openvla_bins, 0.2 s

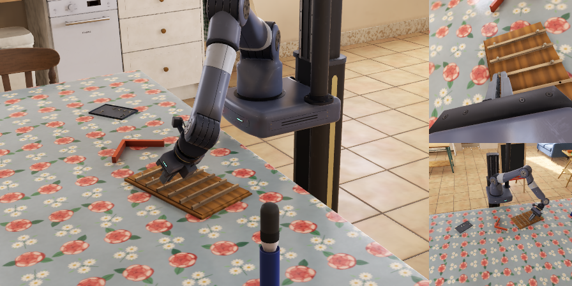R -125 89 1634, -43 52 74, 71 -30 63, 6. Base. Camera 773, -3 -92 -40

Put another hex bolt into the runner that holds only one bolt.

128 130 130 128 128 128 1 128 128 128
